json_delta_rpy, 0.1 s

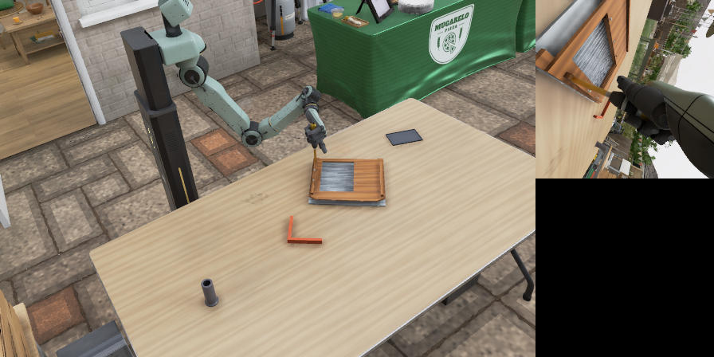R 364 -431 165, -87 -31 -38, 36 -93 -6, 0, tips 80 114 95, 28 39 86, 6 37 70, -15 36 61. Base. Camera -449 -1860 1331, 31 71 -63, 88 -47 -10

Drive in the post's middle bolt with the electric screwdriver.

{"arm": {"position": {"x": 1.2, "y": -0.1, "z": 3.6}}}
